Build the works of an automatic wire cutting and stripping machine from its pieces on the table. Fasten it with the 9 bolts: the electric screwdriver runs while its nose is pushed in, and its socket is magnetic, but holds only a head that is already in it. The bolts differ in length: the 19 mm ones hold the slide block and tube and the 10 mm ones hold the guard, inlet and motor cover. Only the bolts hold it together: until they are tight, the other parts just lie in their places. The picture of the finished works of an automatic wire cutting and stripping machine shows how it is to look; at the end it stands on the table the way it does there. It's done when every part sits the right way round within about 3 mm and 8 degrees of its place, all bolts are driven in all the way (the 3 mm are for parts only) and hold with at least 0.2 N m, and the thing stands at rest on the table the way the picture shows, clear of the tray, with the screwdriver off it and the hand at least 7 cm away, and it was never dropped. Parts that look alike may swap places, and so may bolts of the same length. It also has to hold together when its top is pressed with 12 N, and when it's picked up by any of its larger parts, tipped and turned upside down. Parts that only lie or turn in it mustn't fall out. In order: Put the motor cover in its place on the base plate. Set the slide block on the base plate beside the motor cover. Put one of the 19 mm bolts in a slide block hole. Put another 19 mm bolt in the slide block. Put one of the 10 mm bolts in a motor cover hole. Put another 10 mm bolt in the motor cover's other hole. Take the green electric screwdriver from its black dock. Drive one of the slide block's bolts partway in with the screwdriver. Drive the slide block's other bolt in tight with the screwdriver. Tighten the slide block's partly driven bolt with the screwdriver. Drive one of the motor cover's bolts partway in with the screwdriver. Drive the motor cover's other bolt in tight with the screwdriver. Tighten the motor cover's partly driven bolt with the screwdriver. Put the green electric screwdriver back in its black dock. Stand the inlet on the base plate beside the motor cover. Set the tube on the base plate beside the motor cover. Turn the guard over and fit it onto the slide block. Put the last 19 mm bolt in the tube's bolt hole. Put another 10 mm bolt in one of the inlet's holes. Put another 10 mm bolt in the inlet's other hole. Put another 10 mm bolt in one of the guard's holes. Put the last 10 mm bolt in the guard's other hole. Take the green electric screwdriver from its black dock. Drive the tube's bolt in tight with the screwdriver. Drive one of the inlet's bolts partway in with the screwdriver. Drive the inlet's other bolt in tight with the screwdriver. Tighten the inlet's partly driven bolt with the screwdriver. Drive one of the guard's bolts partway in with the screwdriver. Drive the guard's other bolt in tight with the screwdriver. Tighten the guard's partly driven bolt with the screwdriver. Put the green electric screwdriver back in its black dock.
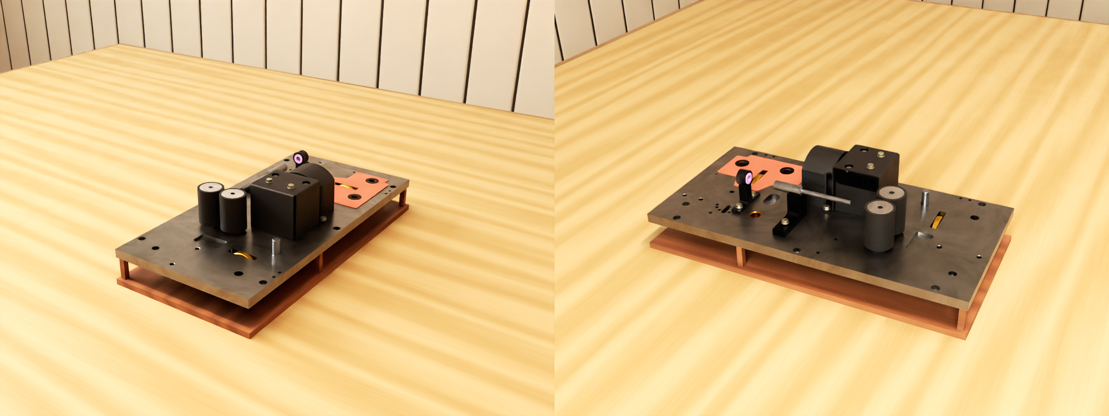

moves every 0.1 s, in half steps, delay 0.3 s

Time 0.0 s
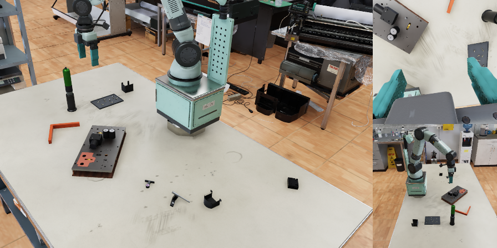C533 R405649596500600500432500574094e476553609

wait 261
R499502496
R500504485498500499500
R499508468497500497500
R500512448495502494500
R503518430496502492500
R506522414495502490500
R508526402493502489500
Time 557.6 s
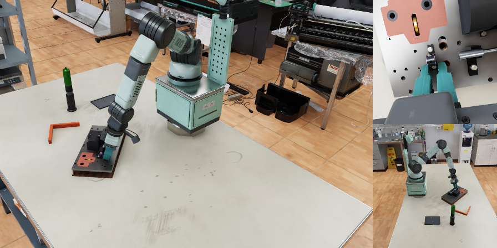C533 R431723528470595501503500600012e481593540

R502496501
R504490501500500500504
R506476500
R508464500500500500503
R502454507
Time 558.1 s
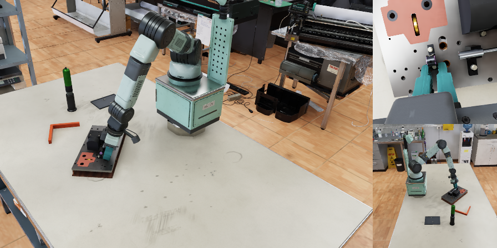C533 R432723528470595501503500600012e481593540

R490450518501498498500
R473454533503498497500
R455464549506500495503
R440476563506500494500
R431484573507500492500
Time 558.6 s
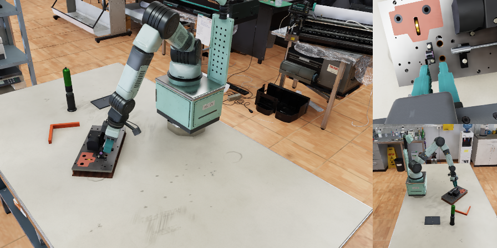C533 R432713529471596501503500600015e484585545

R433488580507498492500
R438490585506498494500
R441492586504498493500
R444492591505498491500
R452494592503498490500
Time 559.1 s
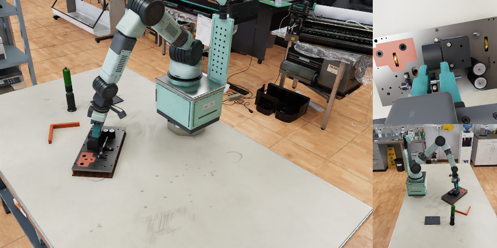C533 R417707547476597506502494600018e469579557

R457496596502500492503
R462498599502500492500
R464498600502498492504
R469500599500498492500
R475502601499498491500
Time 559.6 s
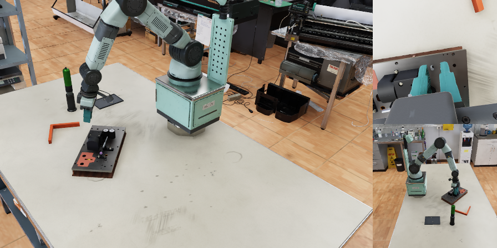C533 R403705571484598509500491600018e453577575

R480506603498498493500
R483506606500498494500
R488508603498498493505
R495510603498498493503
R502512606497498495500
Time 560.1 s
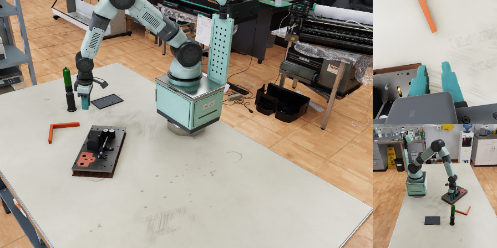C533 R395706598491599509497491600022e443577596

R506512602497498495500
R510514602495498494500
R516516603495498494500
R523518601495498496500
R525518600495498496500
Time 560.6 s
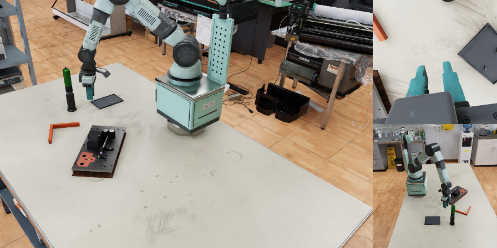C533 R395708624496600507495493600025e438579618

R526520592496498499506
R528526584496498499500
R523534560
R517540541498500499497
R510542522
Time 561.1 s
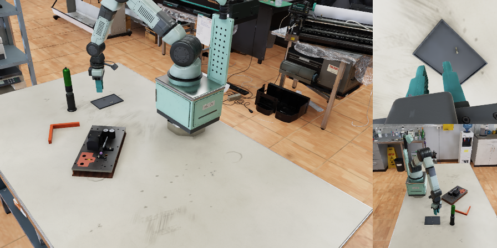C533 R401713653500600502492498600025e439583641

R505540510
R499530502
R500520500
hold
R500502500500500500500
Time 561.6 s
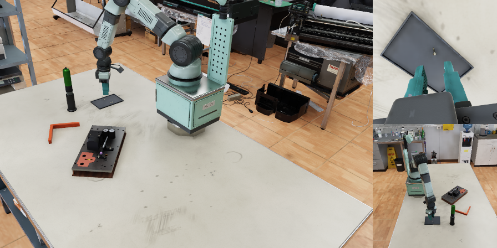C533 R405723663500600500492500600028e438591651

hold
hold
hold
hold
hold
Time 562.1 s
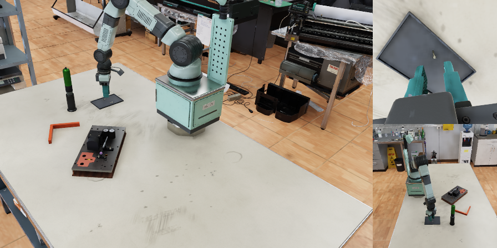C533 R405726663500600500492500600028e437593652

hold
hold
hold
hold
hold
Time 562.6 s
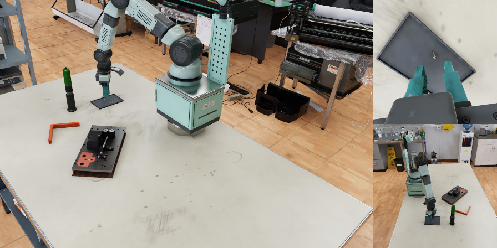C533 R405726663500600500492500600028e437593652

hold
hold
hold
hold
hold
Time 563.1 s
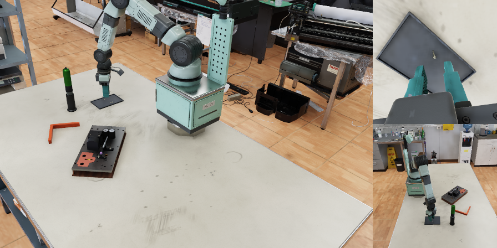C533 R405726663500600500492500600028e437593651

R500500500500500500503
R500502500
R500506500500498500489
R500514500500496500500
R501520503500496500484
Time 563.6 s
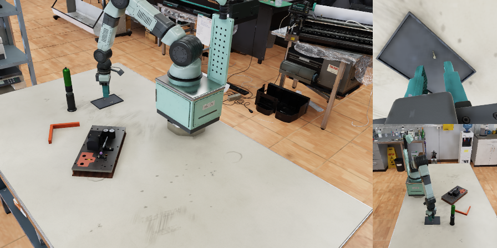C533 R405726663500600500492500600030e437593652

R501522503500496500500
R501520503500494500500
R500516500
R500510500500498500500
R500504500
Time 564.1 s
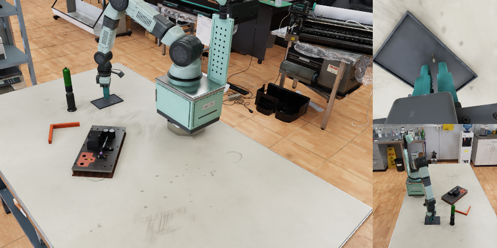C533 R405730663500600500489500599013e435596653

R500502500500500500503
hold
R500500500500500500495
hold
hold
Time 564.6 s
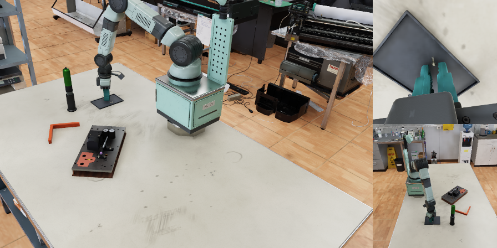C533 R405732663500600500487500599016e435598653

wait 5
R500502500
R500504500
R500506500
R500508500
R500508500
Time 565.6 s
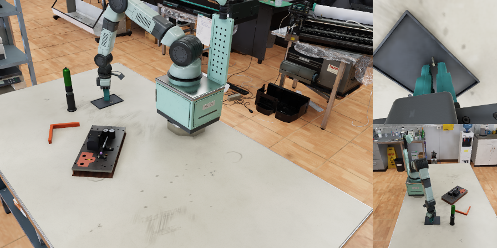C533 R405732663500600500487500599011e435598653

R500500500
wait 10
R500500500500500500490
hold
hold
hold
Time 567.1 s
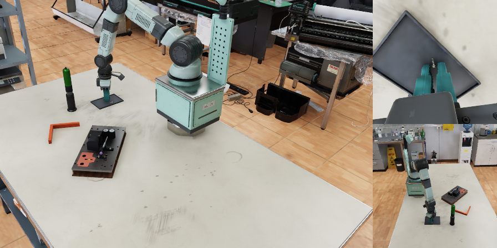C533 R405733663500600500487500599011e434599653

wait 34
R500496500
R500490500
R500478500
R500464500
R497450489496502501500
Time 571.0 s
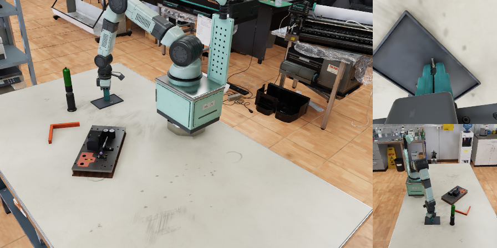C533 R405733663500600500487500599006e434599653

R493440475490506499500
R487436456484510499500
R480434437477516499500
R478438422472520495500
R478442409467522492500
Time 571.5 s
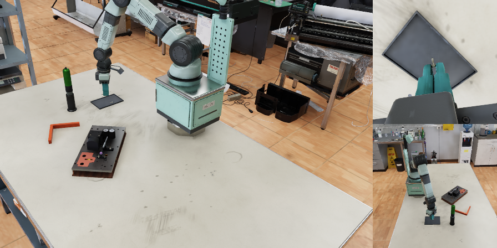C533 R404722661500600497489503599006e439591653

R479446405466522489500
R483446402465522485500
R488450400467522479500
R493454395466522475500
R501462396468520469500
